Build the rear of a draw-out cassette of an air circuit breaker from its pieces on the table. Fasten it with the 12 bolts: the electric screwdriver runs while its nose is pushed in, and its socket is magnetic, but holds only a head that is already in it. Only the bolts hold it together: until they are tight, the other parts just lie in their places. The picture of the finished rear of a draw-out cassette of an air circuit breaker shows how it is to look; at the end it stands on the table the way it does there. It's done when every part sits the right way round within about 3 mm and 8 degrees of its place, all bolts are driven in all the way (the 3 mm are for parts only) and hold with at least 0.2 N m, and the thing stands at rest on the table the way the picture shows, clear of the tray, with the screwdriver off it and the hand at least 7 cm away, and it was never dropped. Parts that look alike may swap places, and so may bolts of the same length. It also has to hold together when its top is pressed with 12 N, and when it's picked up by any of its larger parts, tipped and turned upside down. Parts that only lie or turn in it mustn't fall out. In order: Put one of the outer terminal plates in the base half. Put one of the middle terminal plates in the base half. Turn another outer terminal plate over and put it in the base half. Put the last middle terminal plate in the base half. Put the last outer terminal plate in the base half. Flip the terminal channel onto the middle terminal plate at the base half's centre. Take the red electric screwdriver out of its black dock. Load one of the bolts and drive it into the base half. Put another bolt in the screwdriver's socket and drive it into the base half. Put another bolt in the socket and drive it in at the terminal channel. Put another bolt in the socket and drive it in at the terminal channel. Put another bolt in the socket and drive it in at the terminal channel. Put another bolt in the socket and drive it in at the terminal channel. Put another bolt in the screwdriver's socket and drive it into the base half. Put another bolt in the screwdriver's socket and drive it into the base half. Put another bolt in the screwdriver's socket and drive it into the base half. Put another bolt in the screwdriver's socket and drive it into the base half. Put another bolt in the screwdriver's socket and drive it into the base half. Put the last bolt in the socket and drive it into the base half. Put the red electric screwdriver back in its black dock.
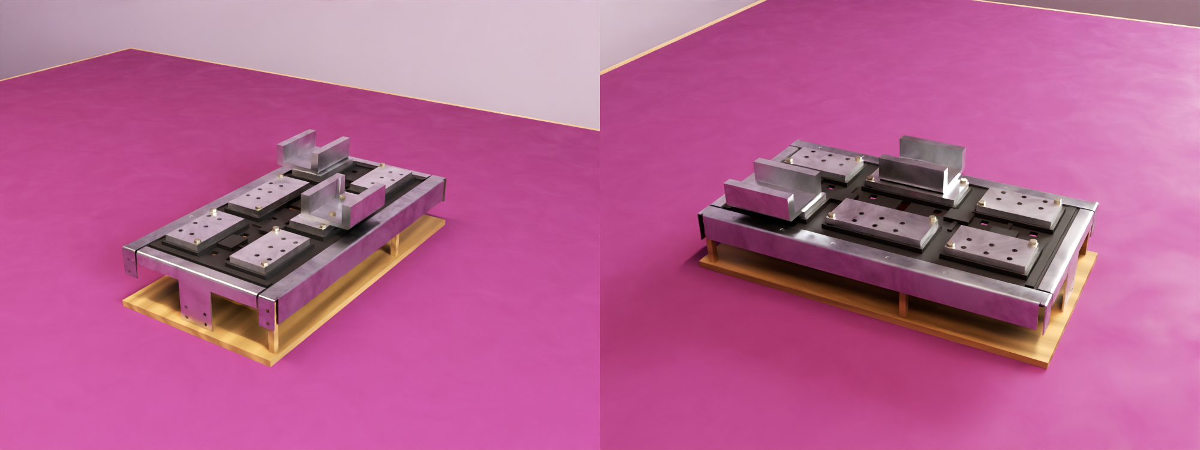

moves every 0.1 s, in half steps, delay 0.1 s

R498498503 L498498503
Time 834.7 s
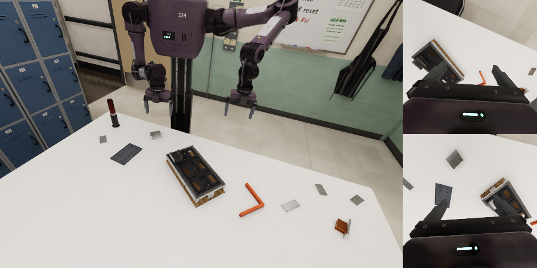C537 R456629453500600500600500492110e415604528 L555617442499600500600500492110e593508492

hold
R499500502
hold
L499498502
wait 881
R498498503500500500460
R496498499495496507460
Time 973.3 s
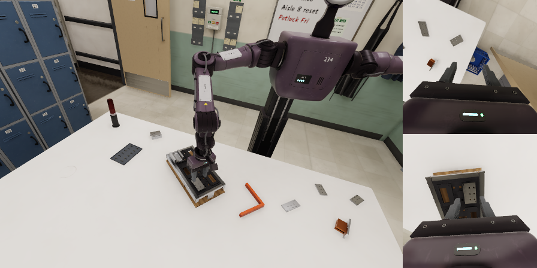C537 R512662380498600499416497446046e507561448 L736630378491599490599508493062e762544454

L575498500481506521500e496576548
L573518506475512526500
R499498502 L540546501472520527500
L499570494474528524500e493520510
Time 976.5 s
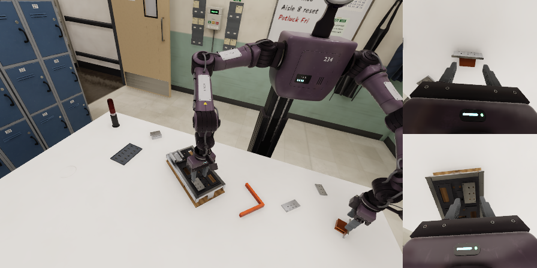C537 R511662380498600499416498446046e507560448 L668674344500600500435500424062e708582402

L502498504
hold
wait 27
L501502506
L501514513
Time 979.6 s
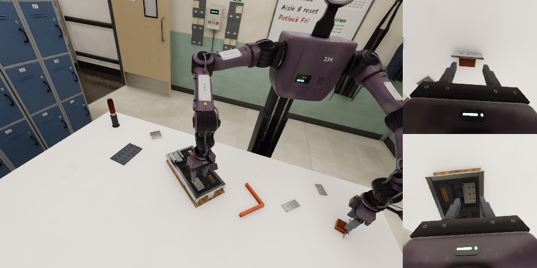C537 R511662380498600499416498446046e507560448 L668674344500600501435501424062e708582402

L503524517
L503528514499500502500
L502526508
L501528506
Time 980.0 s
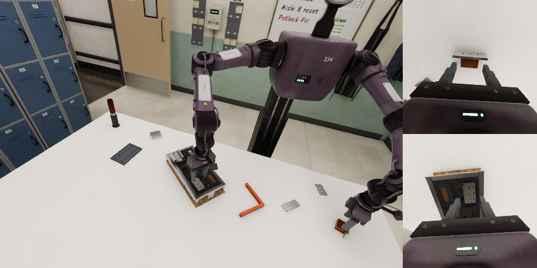C537 R511662380498600499416498446046e507560448 L668679346500600500435500424062e708585403

L501526503
L502524501
L502522501
L502516504
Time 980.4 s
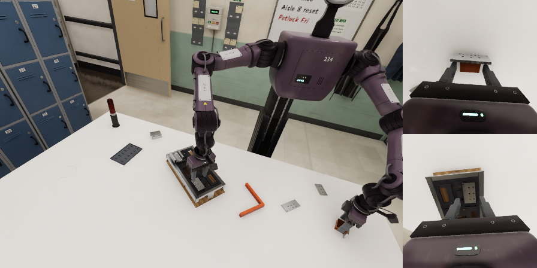C537 R511662380498600499416498446046e507560448 L668685347499600500435500424062e706587404

L502510504
hold
hold
L502498501500500500460
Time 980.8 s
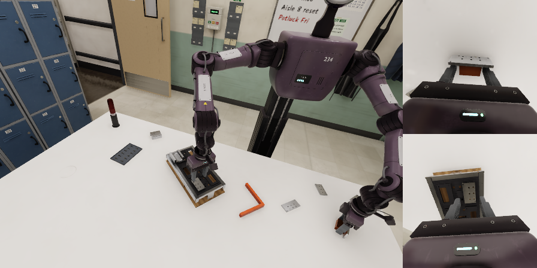C537 R511662380498600499416498446046e507560448 L668688347500600500435500424062e705588404

L502498501500500500460
L501498503500500500460
L502498504500500500460
L502498504500500500490
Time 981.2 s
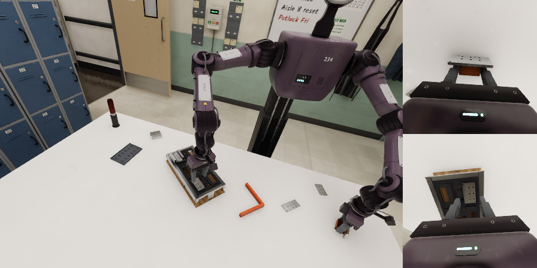C537 R511662380498600499416498446046e507560448 L668688347500600500435500424049e704588404

L502498504498500499490
L502498504500500500490
hold
hold
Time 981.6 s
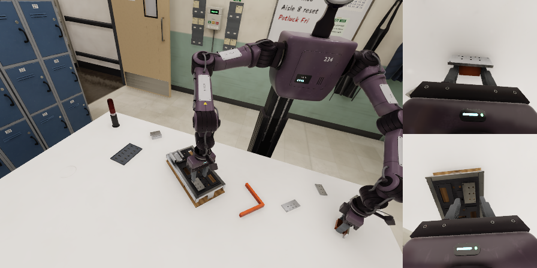C537 R511662380498600499416498446046e507560448 L668688347500600500435500424049e704588404

hold
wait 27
R503496502500498500540
R517492504502496497540 L503484502
R533484505503494492540 L503468502
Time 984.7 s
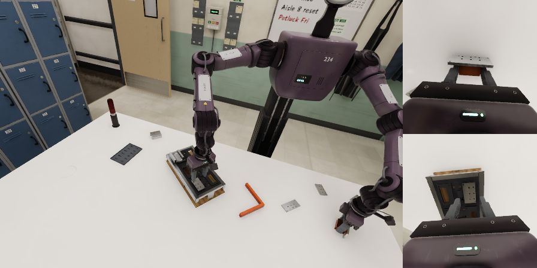C537 R511661380498600499416498446046e507560448 L668688347500600500435500424049e704588404

R549476507501490488540 L499446502499504502500
R564470510501488484540 L498434511501510503500
R576464513502484482528 L484436523503528509500
R587458514503482478500 L472446537506548516500
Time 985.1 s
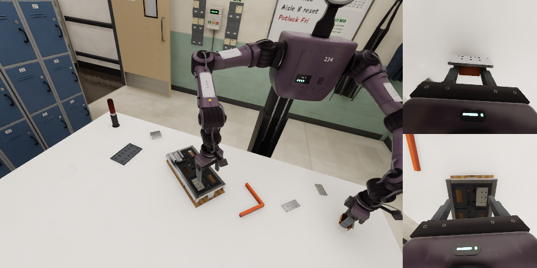C537 R524656381509600501421507439094e507559449 L667676348498600501430499428049e710585404

R591456512503482478500 L466452542504560519500e526470494
R591458512501482477500 L463456543503562521500
R591456512500482476500 L464458546501564523500e519474496
R593456513500482476500 L466458547500564524500e522470496
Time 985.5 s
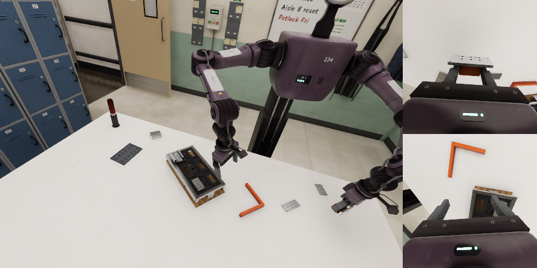C537 R544647383525597505433521429101e507558449 L659667357485599508407489466049e717579404

R593456513500482476500e506496485 L464456546496562527500e521466497
R590456513498482474500 L464456546494560527500e518466498
R591454512498482474500 L465456544492560529500
R592454514497482476500 L464458546490560529500
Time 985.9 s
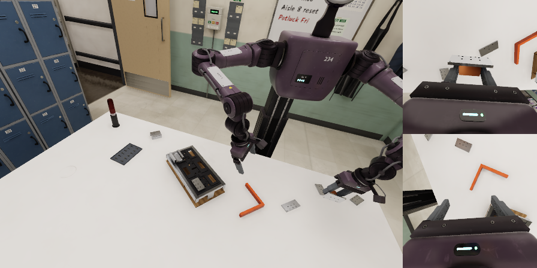C537 R564637385542590508449531420101e507557447 L651658367472595516406469513049e723572404

R591454512495484475500 L465458544489558531500
R591454512494484474500 L465456544486558531500
R591454512494484474500 L465456544485556533500
R591454512494484474500 L467456545483556532500
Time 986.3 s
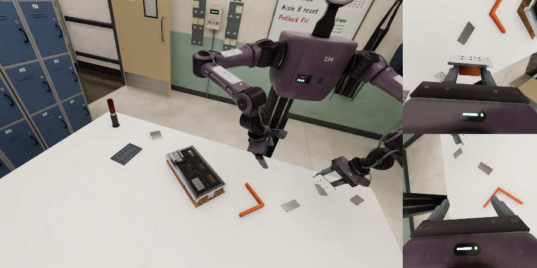C537 R584627387557581511466536413101e508558445 L642649377459588523431453556049e727570406

R590454510494486474500 L467456545481554535500
R590454510494486474500 L467456545480552537500
R586470513493488478500e514510476 L468460543478548536500
R580492514494492484500 L469462542477544533500
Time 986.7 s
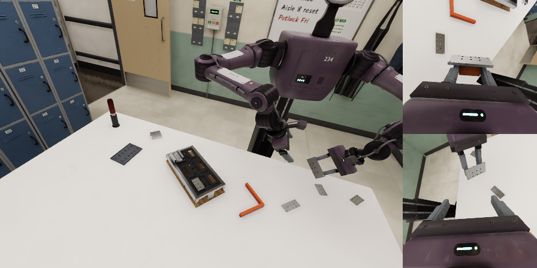C537 R604618389570569515484536408101e511561441 L635640387447579530474451583049e731569408

R564510512497496491500 L474466535481538528500
R545522512 L479472527483530525500
R528522509 L486480520489520519500
R517516507 L491486513494512513500
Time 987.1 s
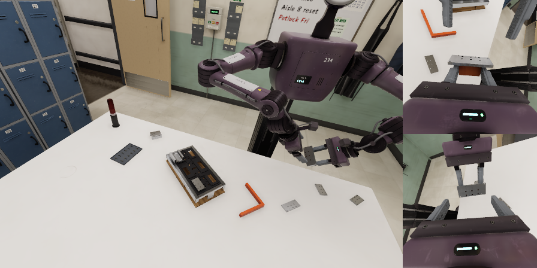C537 R617621391574566516488535407101e514564436 L629633393440572534507462592049e733569410

R508508506 L494492508497506505500
R502502504 L498496506499502502500
L501496503
hold
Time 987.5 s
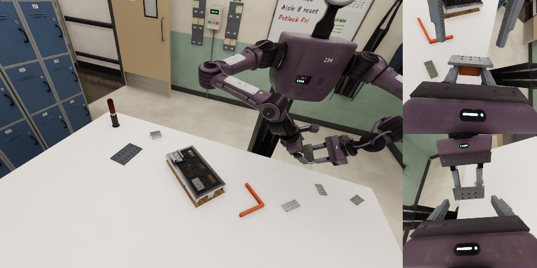C537 R619622392574566515488535407101e515566435 L628632395439571535512465593049e734569410

hold
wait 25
R508504506
R522512507
R528518509
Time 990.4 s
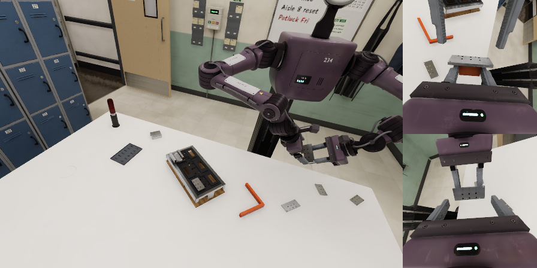C537 R620623392574566515488535407101e515566435 L628632394439571535512465593049e734569410

R526518508
R520514506
R513510506
R507506505
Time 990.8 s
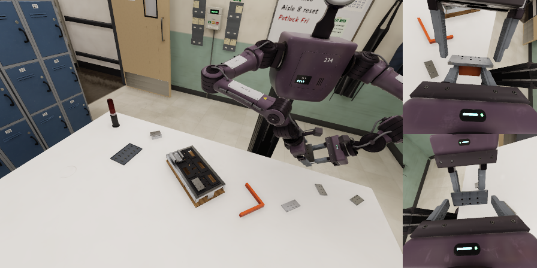C537 R625627393574566516488535407101e518569432 L628632394439571535512465593049e734569410

hold
hold
R501498503500500500460
R501498503500500500460
R501498503500500500460
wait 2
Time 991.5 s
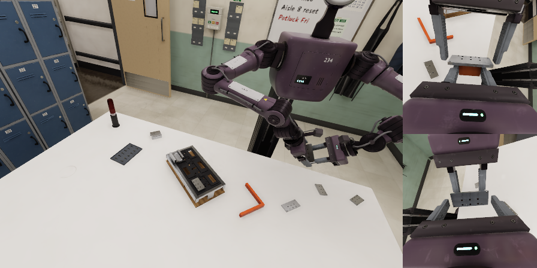C537 R626628393574565516488535407101e518569432 L628632394439571535512465593049e734569410

R501498503500500500460
R501498503500500500490 L501498503
R501498503500500500490
R501498503500500500490
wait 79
L499498502500500500515
L499498502500500500512
hold
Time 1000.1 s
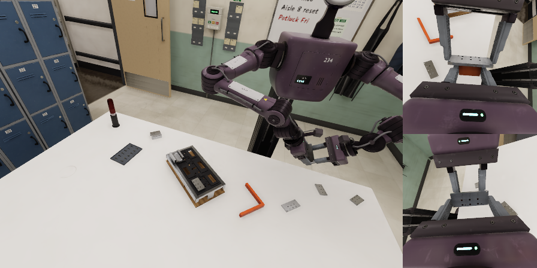C537 R625628393574566516488536407086e518569432 L628632395439571535512464593049e734569410

L501498503
hold
hold
L503498502
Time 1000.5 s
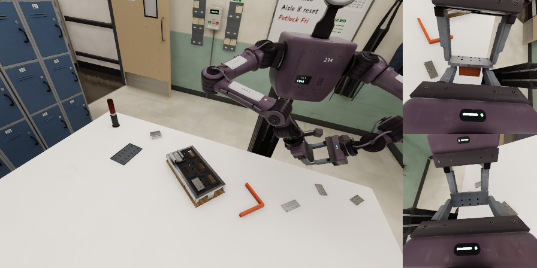C537 R626628393574566516488536407086e518569432 L628632395438571535512464593061e734569410

L511488498
L520476492
L528468488
L532466485500500500489
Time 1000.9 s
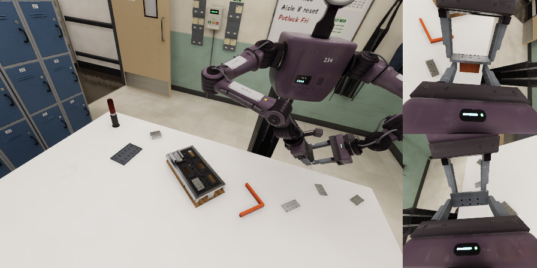C537 R625628393574566516488536407086e518569432 L631629393439571535512464593061e735568411

R488488499 L543474483498498496500
R473480496502502501500 L558488482498496492500
R454486500510510507500 L571518488500494483500
R437496508518520512500 L578550493497490476500
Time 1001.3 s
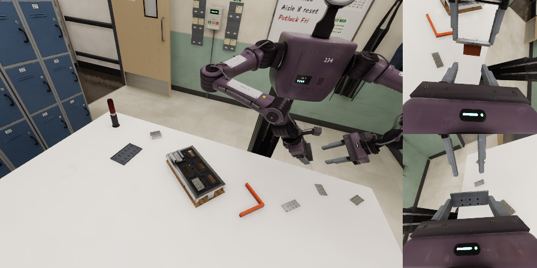C537 R621626393573567515486537408086e517568433 L642625388441574533508465593050e740563414

R427508511524528519500 L579564494494488474500
R421518514529534525500 L583566496495488472500
R418522517531536526500 L583564496495488472500
R418522517529538525500 L583564496494488474500
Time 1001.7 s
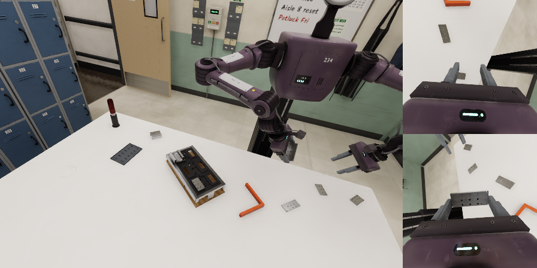C537 R605629395565575513459549423086e511565441 L660639387455585525493468594050e745563418

R421524516526540525500 L584564494493488476500
R418524517525540524500 L582564493493486476500
R418522517525540524500 L582566493493486476500e508502510
R418520517522542525500e489484527 L582566493491486474500
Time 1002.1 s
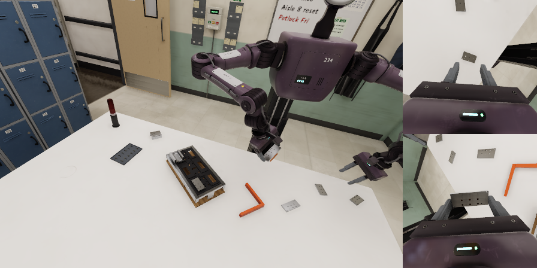C537 R586634398553584511429552452086e507562450 L679654385470594517477476594050e748564423

R419522515520544524500 L581564492491486474500
R419522515519544522500 L581562492490486476500
R418522514517546524500 L578560493489486478500
R418522514515546525500 L574554495490486479500
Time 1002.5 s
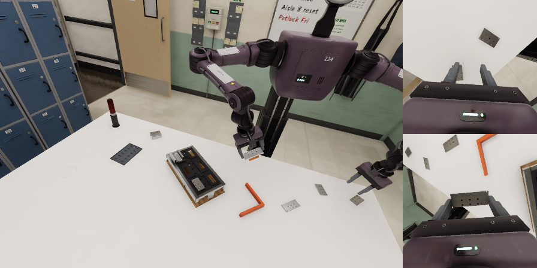C537 R568640401541591508410541488086e504559457 L697669382486599508464488592050e750564426

R418522517514546522500 L563546497492488483500
R419520515513548521500 L548534497492492487500
R419520515510548521500 L533524498494494491500
R418522517509548523500 L522514500496496492500
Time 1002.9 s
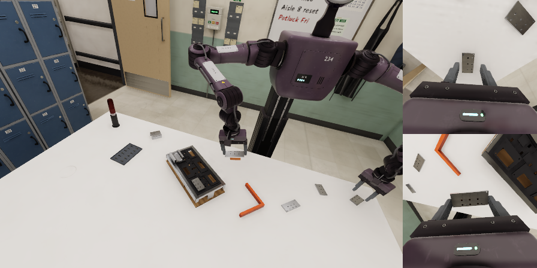C537 R550645404527596506407525526086e502556464 L710678381498600501456498590050e750566428

R418522514507550522500 L511506502
R418520514505550521500
R418520517504548519500
R421520516501548520500
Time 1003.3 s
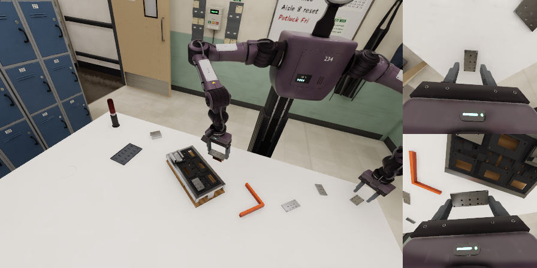C537 R531651408512599503421508561086e501555470 L712680381500600500455500589050e750567428

R429522515498544518500
R443524512498536513500
R463528508499522509500
R483532503498512506500
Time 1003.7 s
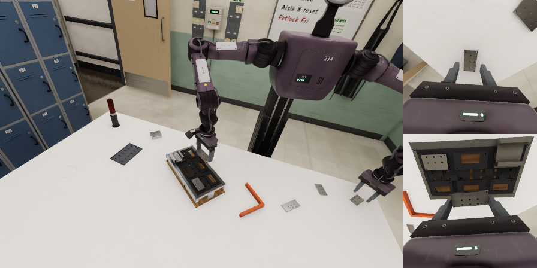C537 R516657410501600501443500582086e501553474 L712680381501600500455500589050e750567428

R495528504
R501516503
R502506501
hold
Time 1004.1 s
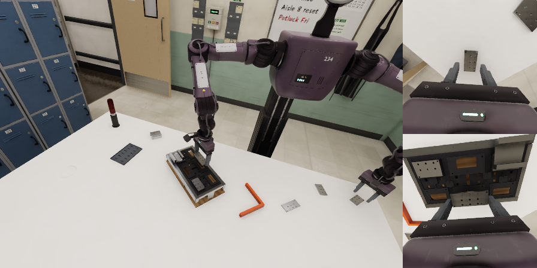C537 R515663411499600500446499584086e501555473 L712680381500600500455500589050e750567428

hold
hold
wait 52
R502498501507500497500
R503500499515500493500
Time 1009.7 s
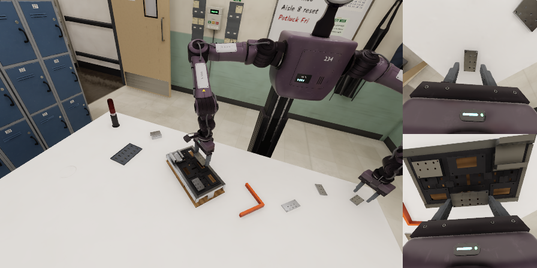C537 R515663411500600501446499584086e501555473 L712680381500600500455500589050e750567428

R501502498516500491500
R498502499512500493500
R500500500508500496500
R502502501504500498500
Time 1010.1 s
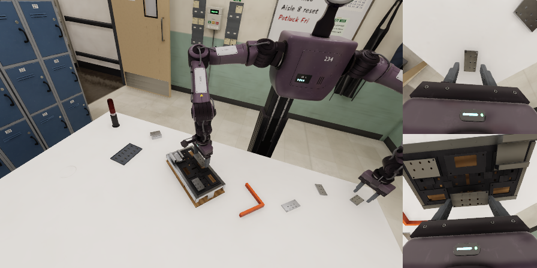C537 R514664410505599511446494584086e502558467 L712680381501600500455500589050e750567428

R500500500
R500498500498500503500
R502498501494500508500
R504498505492500512500
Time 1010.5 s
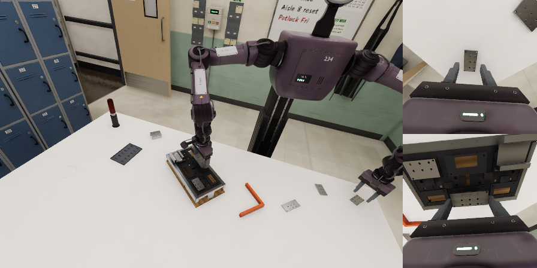C537 R514665409504599512446493584086e502559465 L712680381501600500455500589050e750567428

R507496505492500512500
R508496503494500508500
R506498502497500505500
R503498502497498501500
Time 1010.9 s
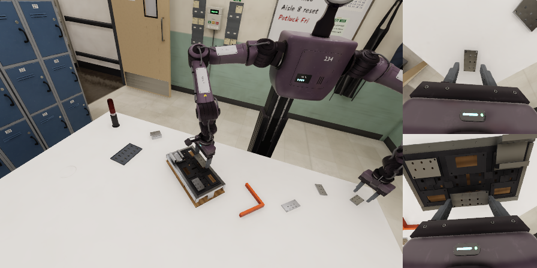C537 R515665410497600507446493584086e502558467 L712680381500600500455500589050e750567428

R503498502495498497500
R501500503493500495500
R501502503493500495500
R501502503495500497500 L502500501
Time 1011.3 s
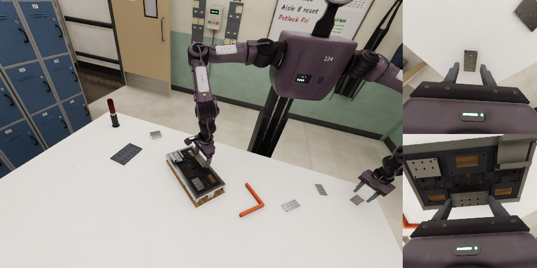C537 R515666410499600503446497584086e502557470 L712680381501600500455500589050e750567428

R501502503497500498500
R501504503
R501506503
R501506503
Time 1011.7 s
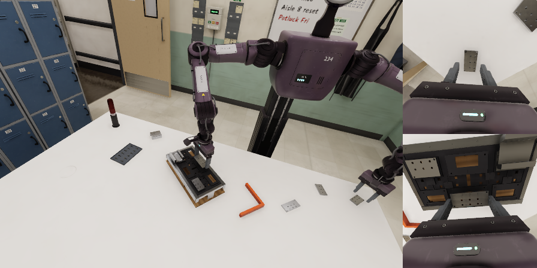C537 R515668410501600501445499584086e502557471 L712680381500600500455500589050e750567428

R501506503
R501506503
R502506501
R502506501
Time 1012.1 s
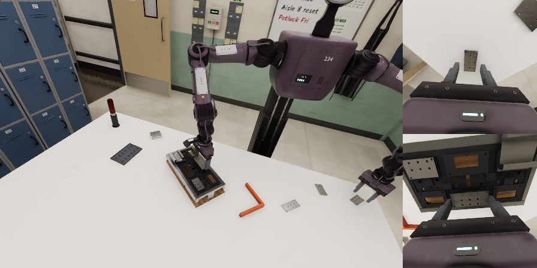C537 R515670410501600501446499584086e502558470 L712680381500600500455500589050e750567428

R502506501
R502506501
R501506503
R501506503
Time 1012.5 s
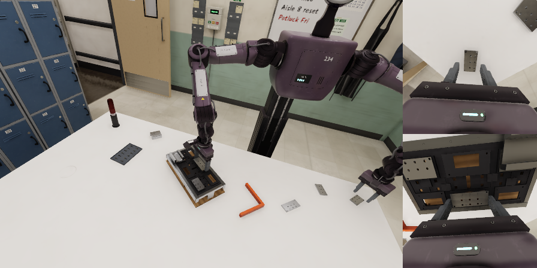C537 R515672410501600501446499584086e502559469 L712680381500600500455500589050e750567428

R502504501
R502502501
R502500501
hold
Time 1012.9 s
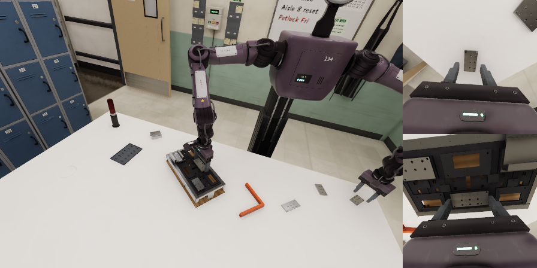C537 R515674410501600501446499584086e502559469 L712680381500600500455500589050e750567428

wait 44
R501500503500500500514
R501500503500500500509
hold
hold
hold
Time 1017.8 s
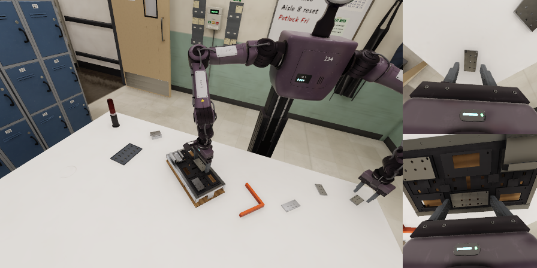C537 R515674410500600501446500584095e502559469 L712680381500600500455500589050e750567428

hold
hold
hold
R502500501
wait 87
R501494503 L501502503
R501480503 L502514504499498502500
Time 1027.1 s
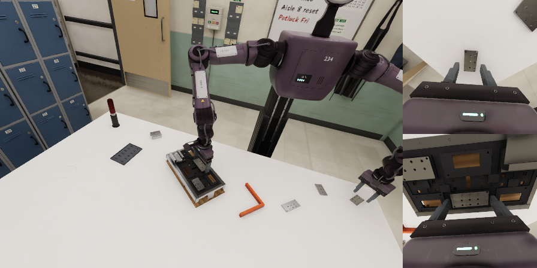C537 R515674410501600501446499584095e502560468 L712680381500600500455500589050e750567428

R502464501 L501528506
R500454500 L501532506
R500452500 L502530504500498500500
R501462503 L502522501
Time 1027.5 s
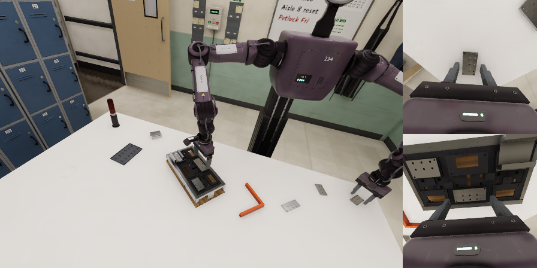C537 R515666410500600501446500584095e502557471 L712686382500600500454500589050e749569427

R502476501 L499516502
R501488503
hold
hold
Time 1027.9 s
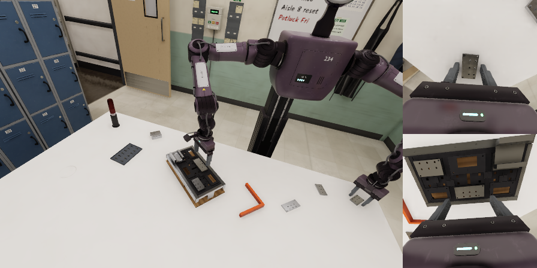C537 R515662410500600501446499584095e501555473 L712689382500600500453500588050e748571426

L502500501500500500460
L502500501500500500460
L501498503500500500460
L501498503
L502498501500500500460
L502500501500500500490
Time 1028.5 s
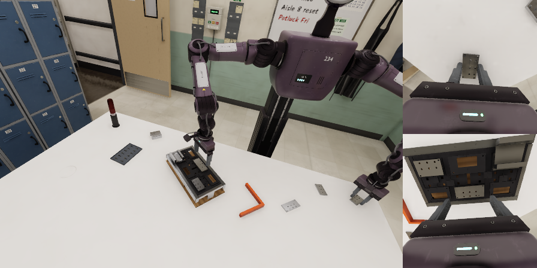C537 R515662410501600501446499584095e501555473 L712689382500600500453500588036e748571426

L502500501500500500490
L502500501500500500490
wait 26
R502498501500500500485 L501498503
R517496497499500494500 L501486503
R534492492499502484500 L500472500
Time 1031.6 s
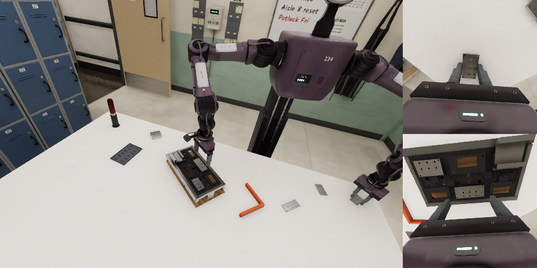C537 R515662410501600501446500584095e501555473 L712689382500600500453500588035e748571426

R551490489497502476500 L496454499498500503500
R566488485497502469500 L486442503500498507500
R581484480500504461500 L457442502503494521500
R592480476499504456500 L424450501506488538500
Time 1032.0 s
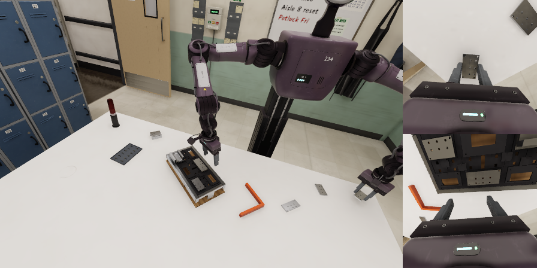C537 R528659407521598499448512585080e501555472 L709678382495600500452498588035e751567429

R597480472498504453500 L405456498506486548500
R597478472497504452500 L397458498508484552500
R597478474497504452500 L393458500510484553500
R596478473498502453500 L393458500510486553500
